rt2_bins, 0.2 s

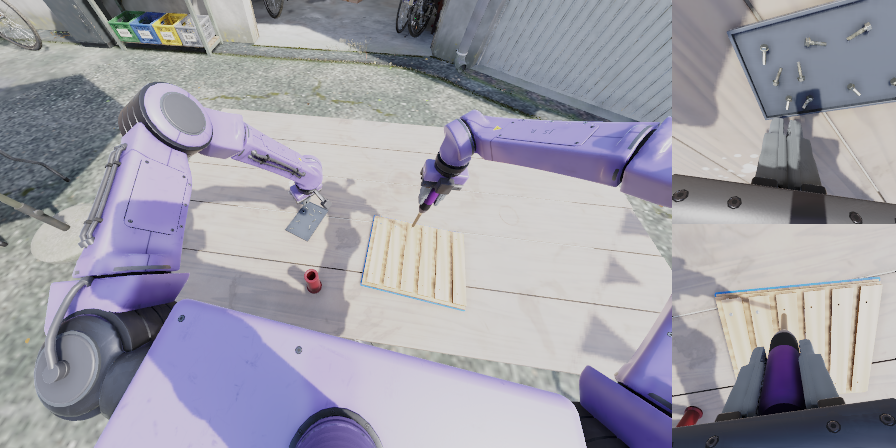R 542 -154 961, 0 0 -100, 7 -100 0, 31. L 565 237 806, 20 24 -95, -77 64 0, 4. Base. Camera 116 15 1467, 49 11 -86, 22 -97 0

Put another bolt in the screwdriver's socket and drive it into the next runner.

0 130 128 122 128 128 128 199 128 128 118 130 128 135 235 128 128 128
